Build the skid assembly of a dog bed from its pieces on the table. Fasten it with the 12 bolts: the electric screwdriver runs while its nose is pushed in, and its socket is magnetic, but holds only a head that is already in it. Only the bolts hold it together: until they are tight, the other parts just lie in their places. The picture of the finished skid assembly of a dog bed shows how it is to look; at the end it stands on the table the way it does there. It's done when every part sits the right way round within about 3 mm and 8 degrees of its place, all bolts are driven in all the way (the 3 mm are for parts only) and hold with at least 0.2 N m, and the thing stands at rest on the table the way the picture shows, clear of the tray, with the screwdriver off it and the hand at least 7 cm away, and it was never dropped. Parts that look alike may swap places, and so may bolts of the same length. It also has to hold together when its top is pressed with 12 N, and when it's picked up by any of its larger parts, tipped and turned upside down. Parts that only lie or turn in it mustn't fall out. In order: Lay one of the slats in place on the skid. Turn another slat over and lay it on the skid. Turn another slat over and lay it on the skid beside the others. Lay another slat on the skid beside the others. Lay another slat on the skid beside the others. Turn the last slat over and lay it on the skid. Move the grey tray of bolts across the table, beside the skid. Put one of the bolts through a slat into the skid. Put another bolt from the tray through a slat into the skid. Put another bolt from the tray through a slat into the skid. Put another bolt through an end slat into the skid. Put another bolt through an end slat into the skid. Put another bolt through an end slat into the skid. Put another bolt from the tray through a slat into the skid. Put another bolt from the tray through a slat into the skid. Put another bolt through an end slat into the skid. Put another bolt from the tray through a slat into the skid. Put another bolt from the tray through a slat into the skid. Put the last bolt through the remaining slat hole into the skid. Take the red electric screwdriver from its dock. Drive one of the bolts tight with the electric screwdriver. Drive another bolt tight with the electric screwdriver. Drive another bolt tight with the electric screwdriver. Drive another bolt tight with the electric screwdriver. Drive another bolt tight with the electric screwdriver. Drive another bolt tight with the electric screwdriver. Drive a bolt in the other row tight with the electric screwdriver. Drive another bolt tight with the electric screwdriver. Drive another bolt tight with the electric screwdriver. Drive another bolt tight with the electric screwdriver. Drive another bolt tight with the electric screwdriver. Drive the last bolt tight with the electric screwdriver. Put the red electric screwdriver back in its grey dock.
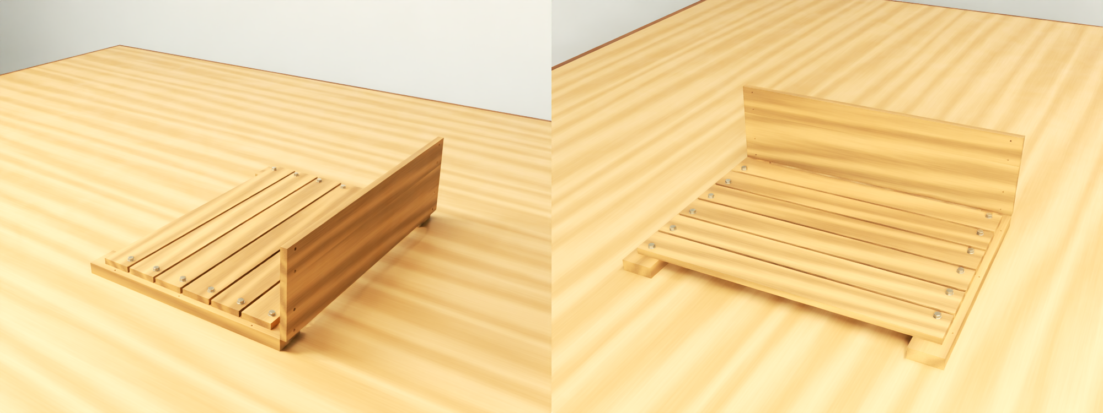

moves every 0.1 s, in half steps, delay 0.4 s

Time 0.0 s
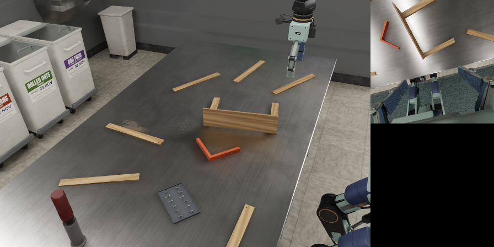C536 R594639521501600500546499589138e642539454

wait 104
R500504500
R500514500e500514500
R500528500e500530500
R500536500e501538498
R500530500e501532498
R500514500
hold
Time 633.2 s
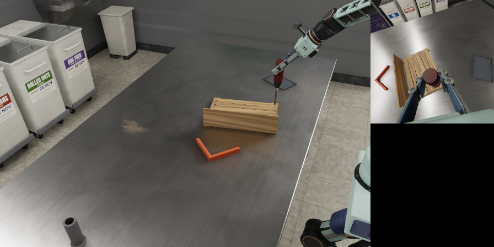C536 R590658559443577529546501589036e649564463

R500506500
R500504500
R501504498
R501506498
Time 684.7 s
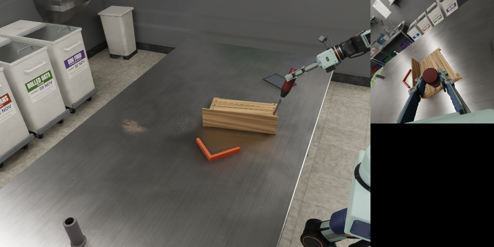C536 R600663549419557515540534585036e669576465

R453488463518498472500
R462494468516498478500
R473498478511498487500
R489500490
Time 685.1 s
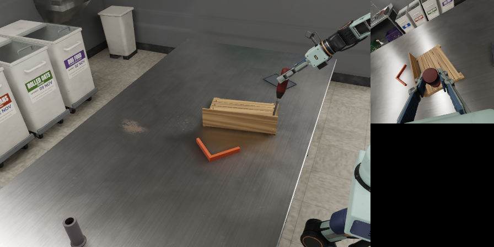C536 R589658540434572523546513588036e655560453

R497498497
R501498498500500500500
hold
hold
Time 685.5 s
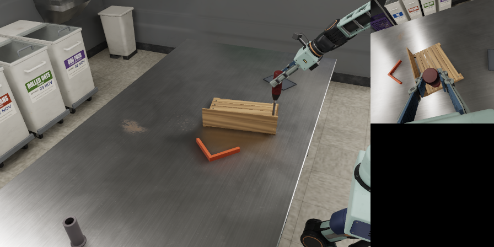C536 R583658535443577529546500589036e648554447

hold
hold
hold
hold
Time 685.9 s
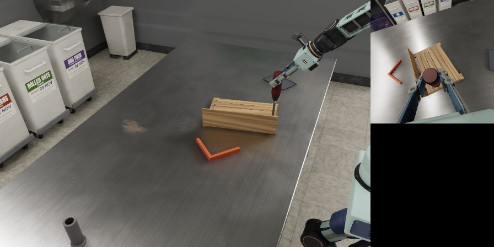C536 R583658535443577529546500589036e648554447

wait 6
R499500496
R498502493
R499504491
R499504491
R497504491
R498506493
R501506496
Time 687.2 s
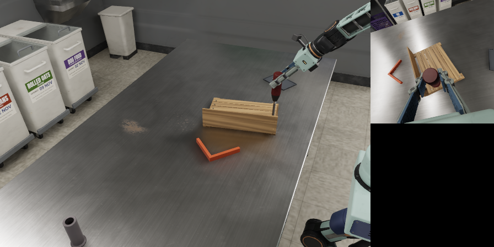C536 R583659534443577529546500589036e648554447

R503504499
R500504500
R500506500
R502506501
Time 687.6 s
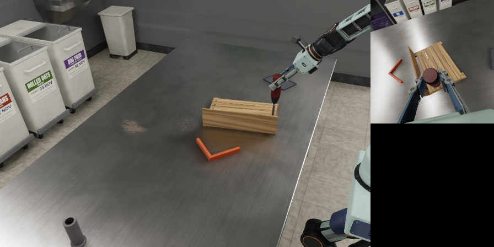C536 R582660532443577529546500589036e648554447

R502506501
R502510501
R500512500499500497500
R500512500
